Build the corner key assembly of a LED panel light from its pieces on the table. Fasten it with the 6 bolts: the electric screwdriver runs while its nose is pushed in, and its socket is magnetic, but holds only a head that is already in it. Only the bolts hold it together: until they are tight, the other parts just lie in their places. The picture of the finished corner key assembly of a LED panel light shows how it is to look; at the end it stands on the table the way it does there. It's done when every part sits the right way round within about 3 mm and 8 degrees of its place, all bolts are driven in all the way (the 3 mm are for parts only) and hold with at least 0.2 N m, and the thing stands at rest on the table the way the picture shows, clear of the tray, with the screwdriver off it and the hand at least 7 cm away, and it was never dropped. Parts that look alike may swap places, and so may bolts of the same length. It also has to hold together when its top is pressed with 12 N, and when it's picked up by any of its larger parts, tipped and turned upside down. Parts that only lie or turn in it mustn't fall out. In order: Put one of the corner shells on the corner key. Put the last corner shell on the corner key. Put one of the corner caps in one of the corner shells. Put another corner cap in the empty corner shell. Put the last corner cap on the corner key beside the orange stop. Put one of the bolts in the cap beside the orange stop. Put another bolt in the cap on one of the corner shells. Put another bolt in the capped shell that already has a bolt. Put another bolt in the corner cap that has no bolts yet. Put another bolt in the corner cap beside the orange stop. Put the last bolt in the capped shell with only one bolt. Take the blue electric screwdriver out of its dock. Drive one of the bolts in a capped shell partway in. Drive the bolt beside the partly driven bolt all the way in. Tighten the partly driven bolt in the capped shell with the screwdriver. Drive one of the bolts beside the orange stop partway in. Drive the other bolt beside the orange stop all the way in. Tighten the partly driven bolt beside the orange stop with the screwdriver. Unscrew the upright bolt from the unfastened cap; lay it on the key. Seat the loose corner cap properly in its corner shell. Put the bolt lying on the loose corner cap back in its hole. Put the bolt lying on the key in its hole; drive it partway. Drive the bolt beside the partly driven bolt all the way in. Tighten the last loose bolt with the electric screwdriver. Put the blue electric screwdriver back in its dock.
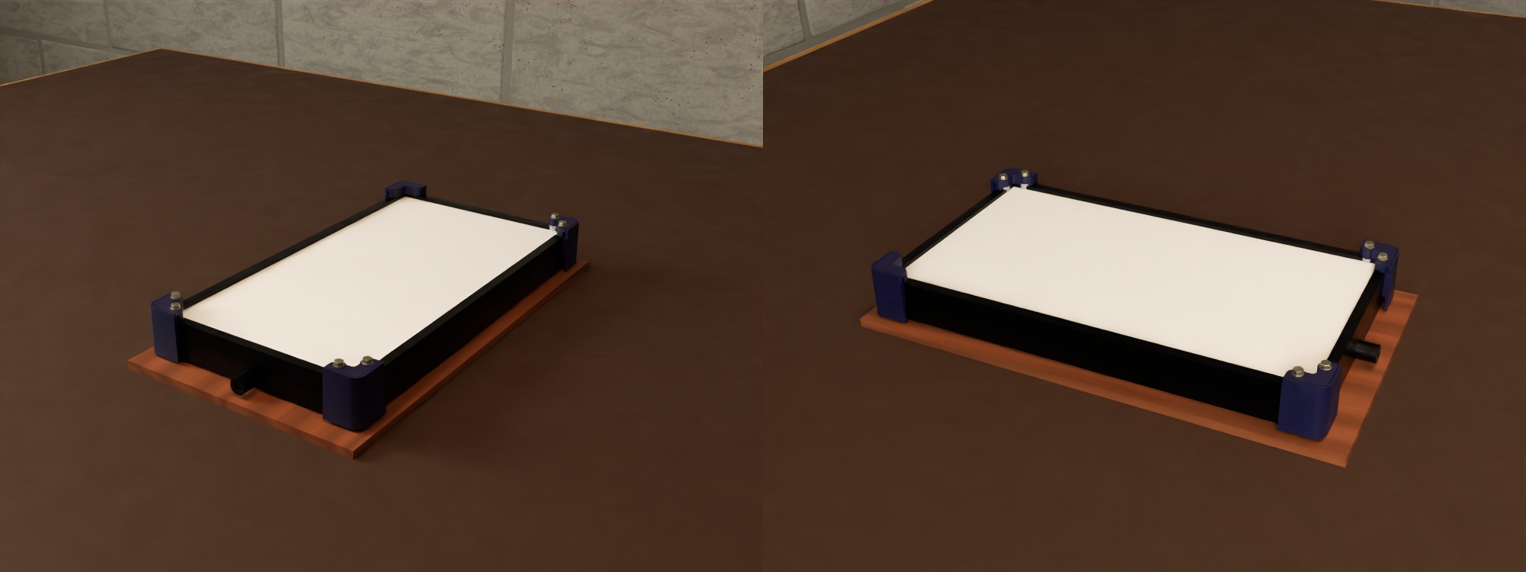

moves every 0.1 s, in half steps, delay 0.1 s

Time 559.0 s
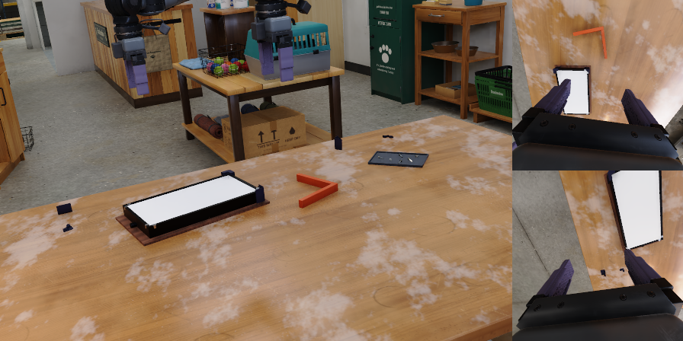C520 R418573622499600497536497407094e477510691 L506564583503600500538499408094e586519625

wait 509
R501500501 L502502504500500500460
R509502508 L506510514501500501460
R516508518 L515520528503500500460
R525512529 L525530549504502498500
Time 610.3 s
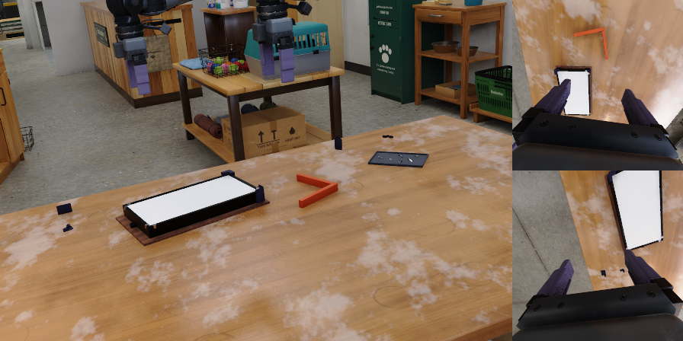C520 R420574624499600497536497407094e478512693 L508566586502600501538500408094e588518627

R532516539501498501500 L530536564504502501500
R539522549 L534542577506500503467
R544528553501498501500 L536546581506502500500
R546526556501496501500 L537548583504502498500
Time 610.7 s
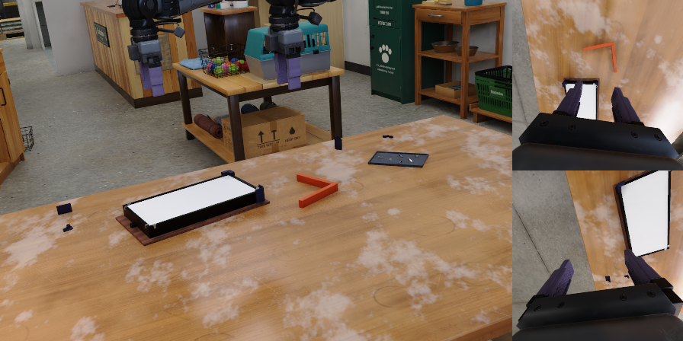C520 R428578634498600498538499407094e486519703 L515575602502600504537503407050e599512633

R549522556503496503500 L538548581503502500500
R549524558503496503500 L540548585503502500500
R546528558501494501500 L540544585503502500500
R546526558501494501500 L540544583503504500500
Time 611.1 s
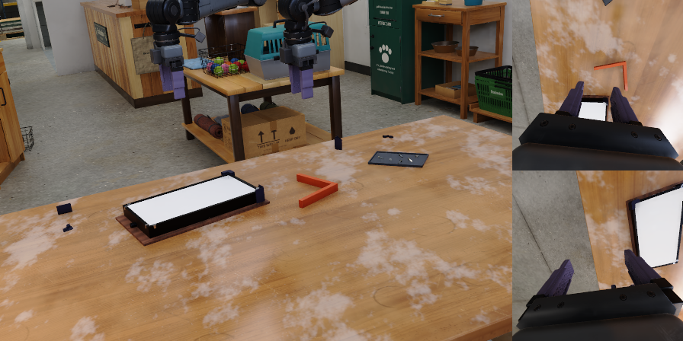C520 R438583647496600499541501409094e496524717 L523585621503600506536505407050e609506626

R546524558501494501500 L538548578501504499500
R547522561501492501500 L537546577501504499500
R544522561501492501500 L536542576500506500500e494506475
R545526560503492500500 L536544578499506499500
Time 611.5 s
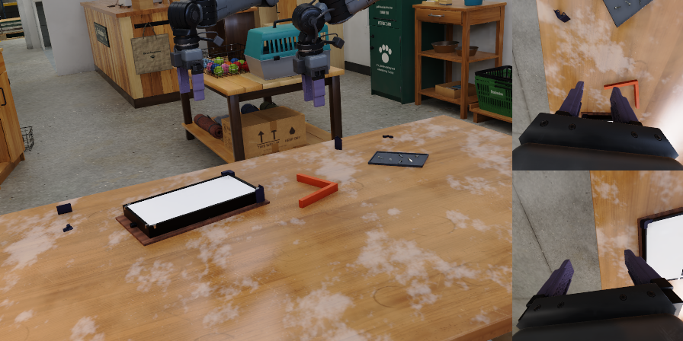C520 R447588659495600500545502411094e503525728 L531595636504600506533505406050e611505618

R544526556503490500500 L537546580499506499500
R544522553500490500500 L536544578497508500500
R545522554500490500500 L538544581497508500500
R546524556501490499500 L538544581497510500500
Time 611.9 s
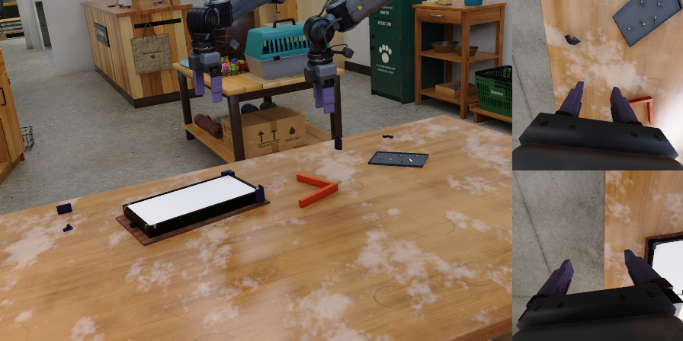C520 R458594673495600500553503415094e512524744 L540606656505600504527502404050e606509618

R546524556501488499500 L537546580496510502500
R548524554499488499500 L534546577496510502500
R549524556499488499500 L533548573497510503500
R551526554500486497500 L525552557497510503500
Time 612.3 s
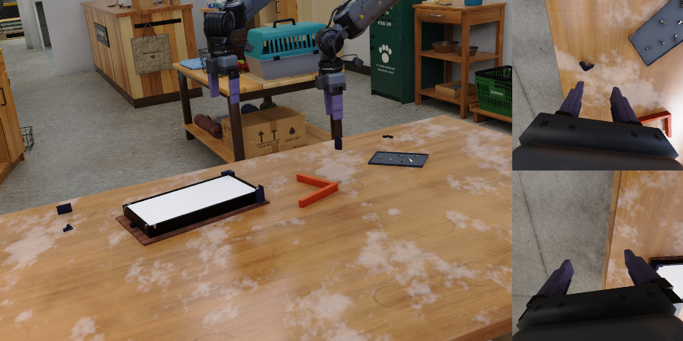C520 R469599685496600500560502420094e519520756 L548617673503600500520500402050e600512627

R551526554500486497500 L519550541499508501500
R548526554498488496500 L509538522
R546526553498488496500 L502526507
R539524546497488497500 L500516500
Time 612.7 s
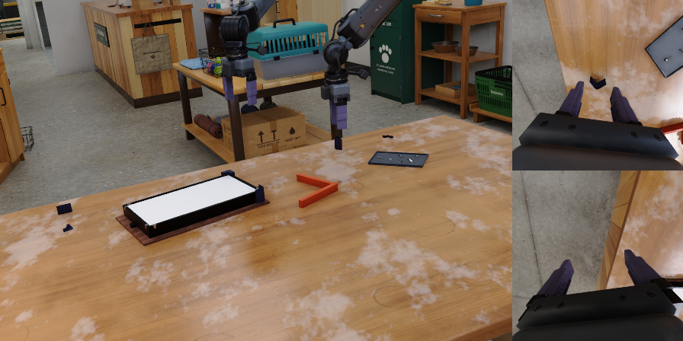C520 R480605697499600499568500427094e525515766 L550625679503600499516499401050e596514633

R530518538497490497500 L499508499
R523510528498494496500 L499504499
R516506518499496499500
R509504508
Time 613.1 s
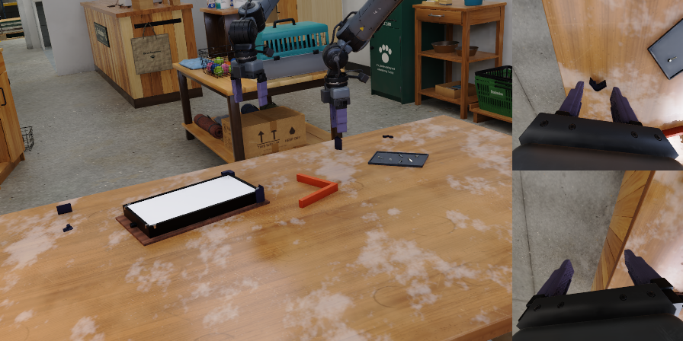C520 R485608703501600497572497431094e529511771 L550627678503600500516499401050e595514633

hold
hold
hold
hold
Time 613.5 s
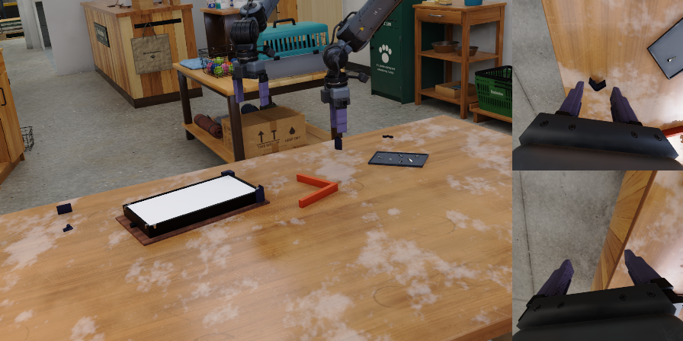C520 R485608703500600497572498431094e528511772 L550627678503600500516499401050e595514633

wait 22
L500506500
L500520500
L499528499
L500526500
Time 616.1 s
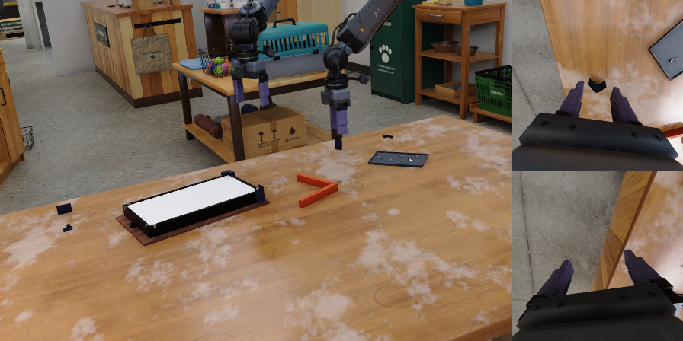C520 R485608703500600497572498431094e528511772 L550630678503600500516499401050e593515634

L500520500
L499512501
L497506500
L500504500
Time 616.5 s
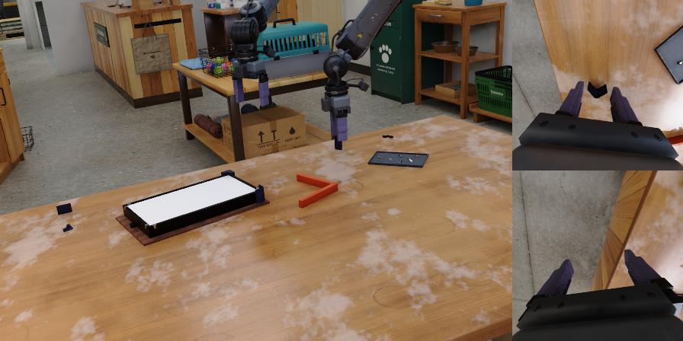C520 R485608703500600497572498431094e528511772 L550633678503600500516499401050e591515635

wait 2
L500500500500500500497
hold
L500500500
hold
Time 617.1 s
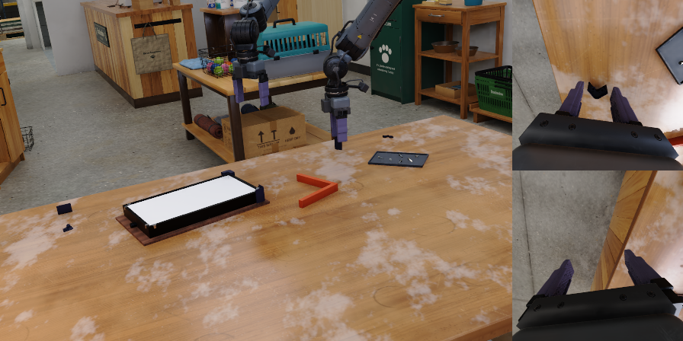C520 R485608703500600497572498431094e528511772 L550634678503600500516499401050e591515635

hold
L500500500500500500497
hold
L500500500500500500497
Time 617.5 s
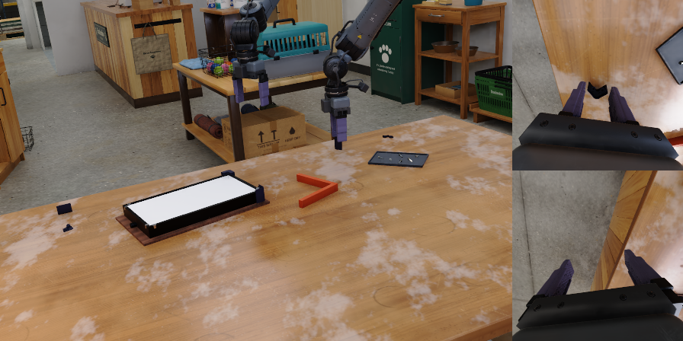C520 R485608703500600497572498431094e528511772 L550634678503600500516499401044e591515635

hold
L500500500500500500497
hold
L500500500500500500497
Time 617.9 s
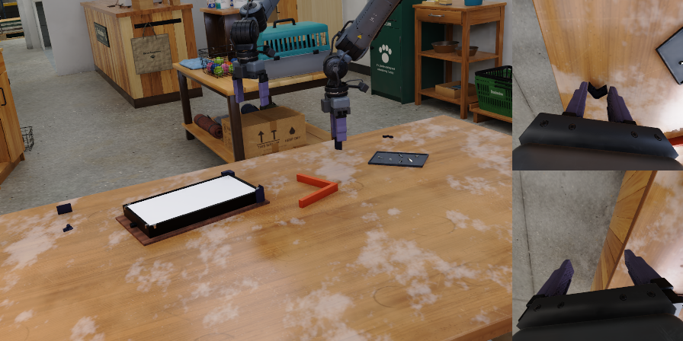C520 R485608703500600497572498431094e528511772 L550634678503600500516499401038e591515635

hold
L500500500500500500497
hold
L500500500500500500497
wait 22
L500498500
L500484500
L501466501
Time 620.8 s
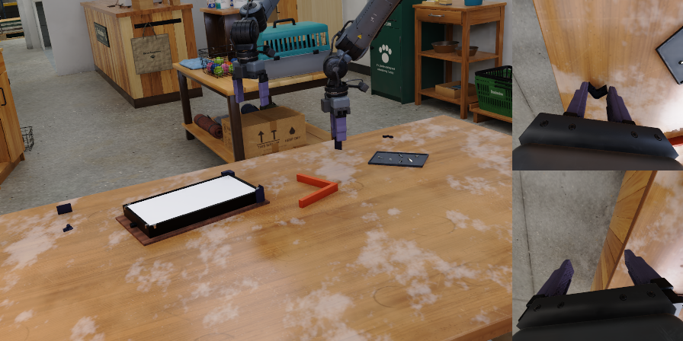C520 R485608703500600497572498431094e528511772 L550632678503600500516499401036e592515635

L501442501
L499422504e532488475
L499416504
L499420501
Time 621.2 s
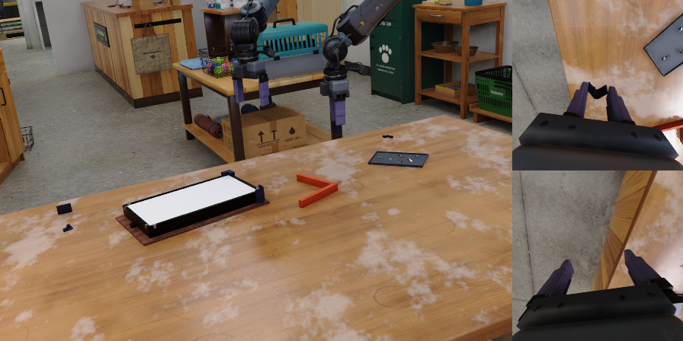C520 R485608703500600497572497431094e528511772 L550617679503600500516499401036e599512630

L500440500
L500460500
L500480500
L500494500
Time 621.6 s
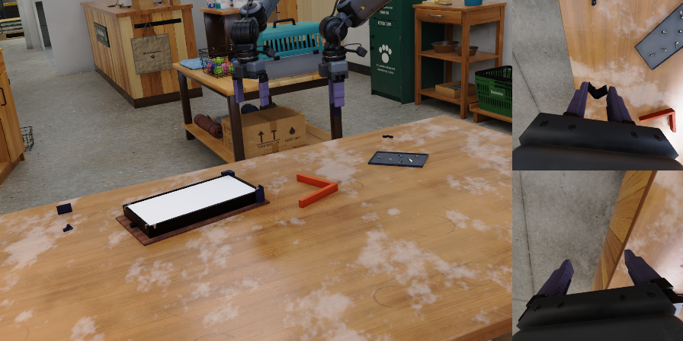C520 R485608703500600497572497431094e528511772 L550607679503600500516499401036e601511628

hold
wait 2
B501500499
B506504491
B515510476
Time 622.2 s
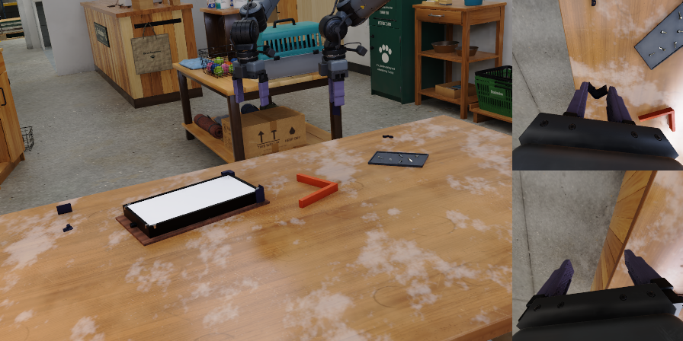C520 R485608704500600497571498430094e529511771 L549607679503600500515499401036e600511627

B525516459
B534520446
L497500497 B539523438
B541524435
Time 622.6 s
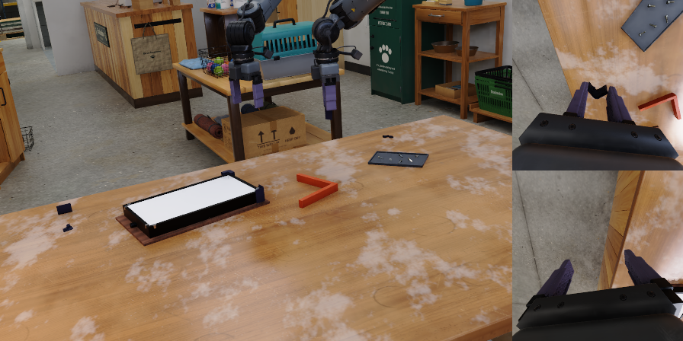C520 R481608699500600497562497421094e532511763 L541607666503600499502499400036e588511612

B540523436
B536520443
B528516455
B518511471
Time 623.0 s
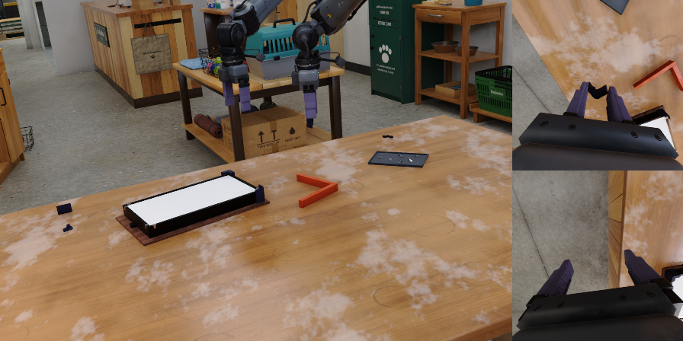C520 R473608694499600497545497411094e537511745 L525607650502600499483499402036e558511585

B508505487
hold
hold
hold
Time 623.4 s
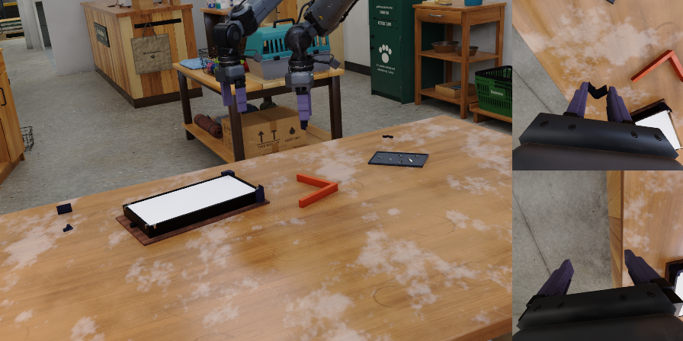C520 R473608695499600497543498410094e537511743 L524607649503600499480499402036e554511583

hold
hold
hold
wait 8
L490500490499496501500
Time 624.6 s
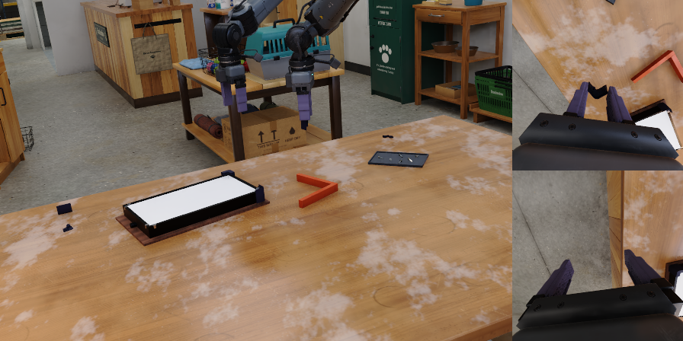C520 R473608694499600497543498410094e537511743 L524607649502600499480499402036e554511583

L477502475496492502500
L460504458493486504500
L447506446490478504500
L435506435489474506500
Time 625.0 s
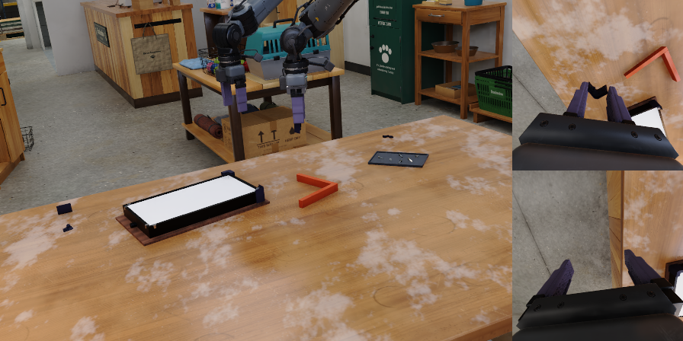C520 R473608694499600497543497410094e537511743 L516608640500600494491494401036e553512581

L428504428489470506500
L428504422489470506500
L429504421490470507500
L430506419492468506500
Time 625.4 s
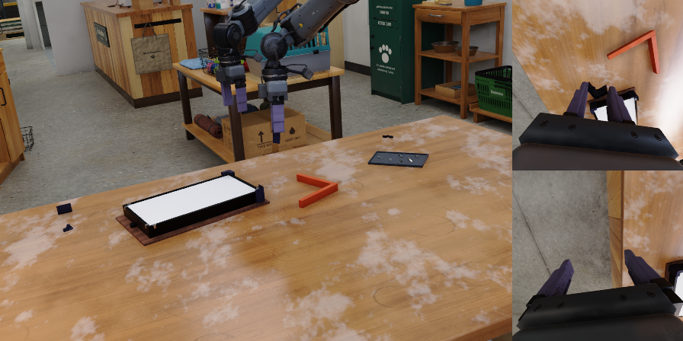C520 R473608694499600497543497410094e537511743 L500609624498599486514486402036e550513578

L429506421493468504500
L428506422494468506500e481508488
L428508425496468504500
L432510426497468503500
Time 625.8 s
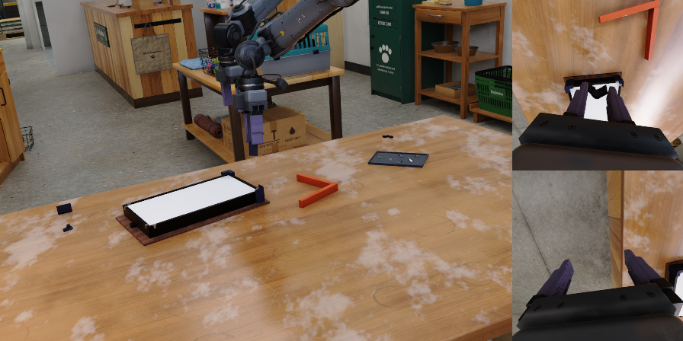C520 R473608694499600497543497410094e537511743 L485610606499598481539483409036e546515576

L435510432499466504500
L435506432500466506500
L432502429502466504500
L431502431503466503500
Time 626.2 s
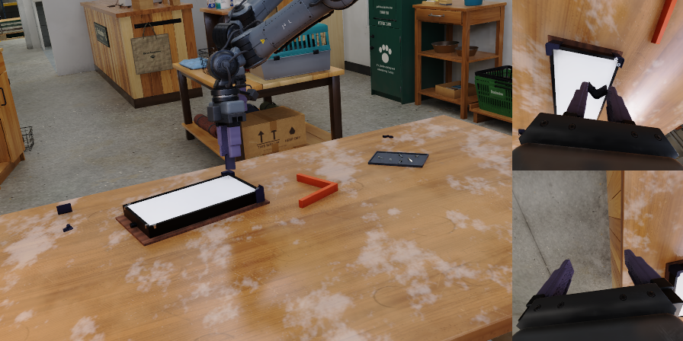C520 R473608694499600497543498410094e537511743 L470612591501598481561484423036e543517580

L429504432504468504500
L432506432504468504500
L433506431506466503500
L431504428507466504500
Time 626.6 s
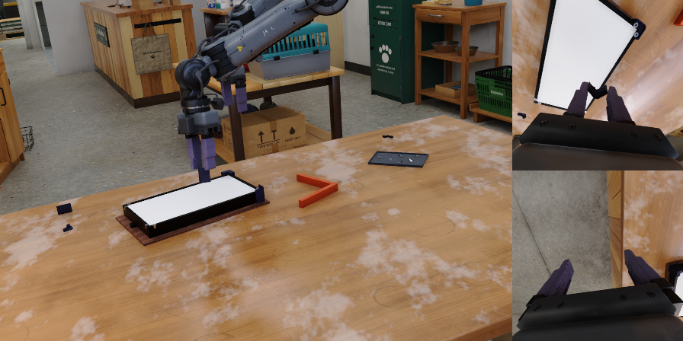C520 R473608694499600497543498410094e537511743 L455613575504599486580488440036e534521589

L428504425510468504500
L429504426510468504500
L429506429511468503500
L432516432511468503500
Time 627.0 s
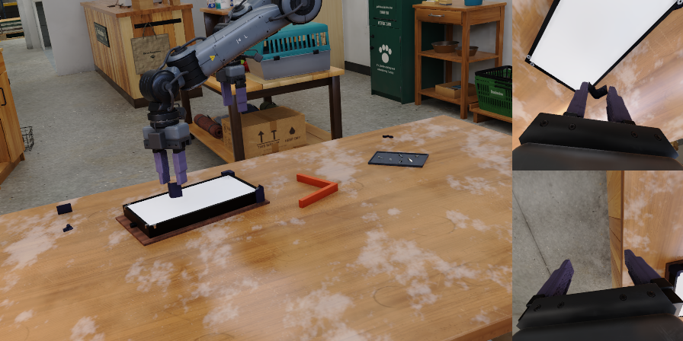C520 R473608695499600497543498410094e537511743 L440614559504600495592495461036e515525594

L434528436513470504500
L452544454510478504500
L474556475504488501500
L491550489
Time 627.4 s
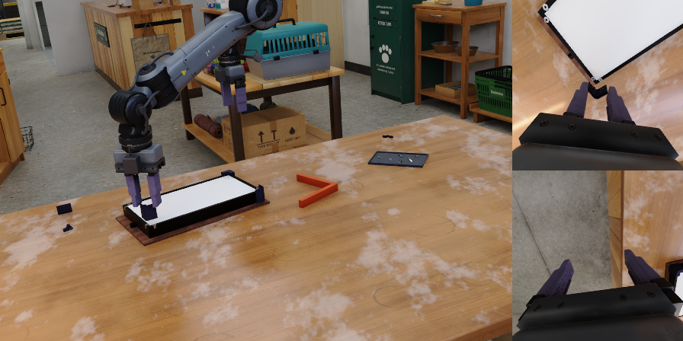C520 R473608694499600497543498410094e537511743 L429624549502600503597499477036e495525590

L496534496
L499520499
L500510500
L501504501
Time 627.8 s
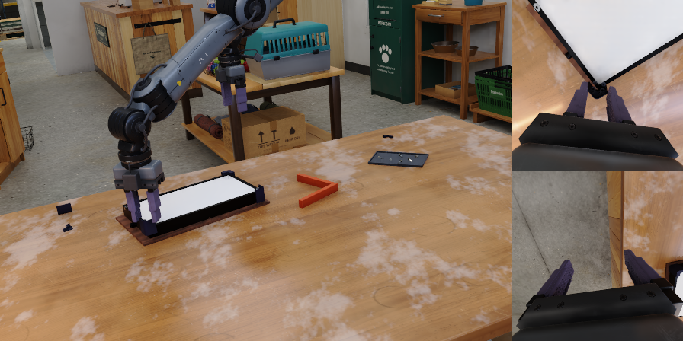C520 R473608694499600497543498410094e537511743 L428629549502600502597499477036e491524588

L501502501
hold
hold
hold
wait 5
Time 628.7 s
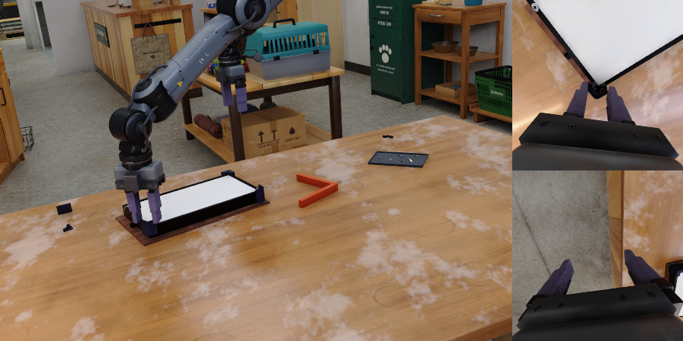C520 R473608694499600497543498410094e537511743 L429629549502600502597499477036e491524588

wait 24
L503504503
L504508504
L504508507
L503506506
L502506504
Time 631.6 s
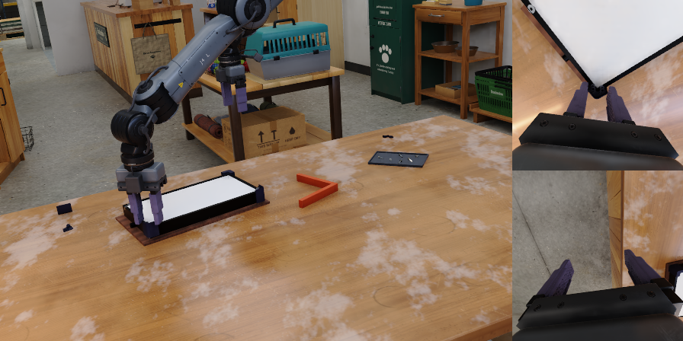C520 R473608694499600497543498410094e537511743 L429631550502600502597499477036e491524589

L500506503
hold
L501502501
hold
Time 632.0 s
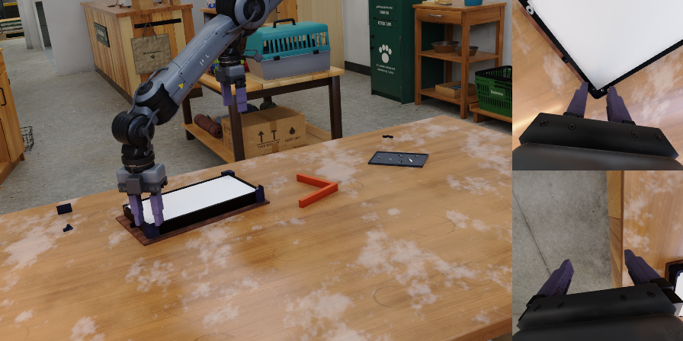C520 R473608694499600497543498410094e537511743 L429632550502600502597499477036e491524588

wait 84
L501500501503500500508
hold
L501500501500500500500
hold
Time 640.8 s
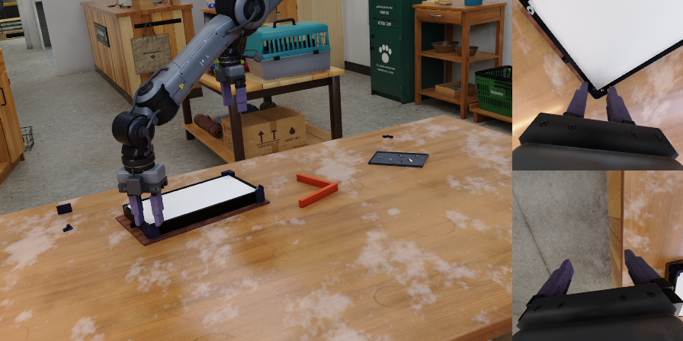C520 R473608694499600497543497410094e537511743 L429632550502600503597499478037e491524588

hold
L499500499
L499494499
L500482497
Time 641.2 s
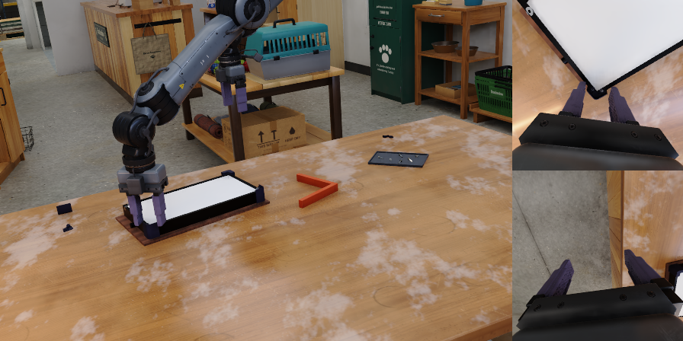C520 R473608694499600497543498410094e537511743 L429631551502600503597499478044e491524589

L500466500
L499448501
L499436501
L500436500
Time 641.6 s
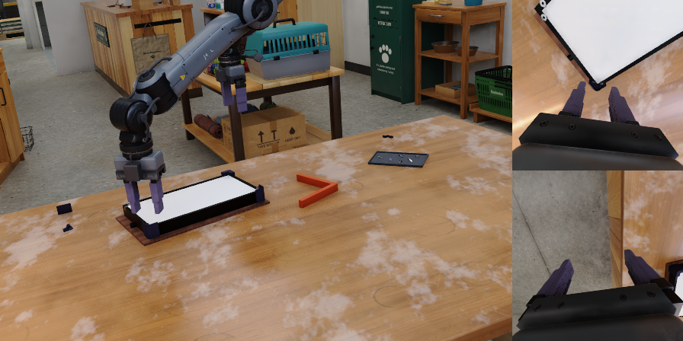C520 R473608695499600497543498410094e537511743 L429621551502600503597499478044e497525592

L497446500
L496462502
L499478501
L499490501
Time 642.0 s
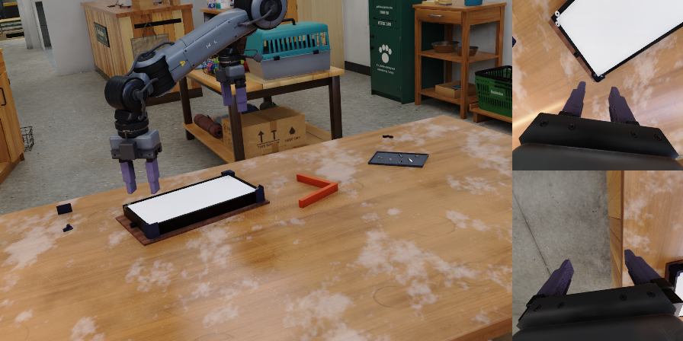C520 R473608694499600497543497410094e537511743 L429612551502600503597499477044e501525593

hold
L499500499
hold
hold
B502498496
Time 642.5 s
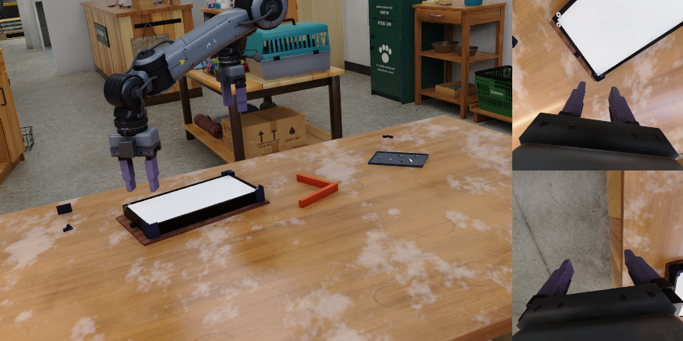C520 R473608694499600497543498410094e537511743 L429611551502600503597499477044e501525593

B510490484
B521480466
B531471451
B536466443
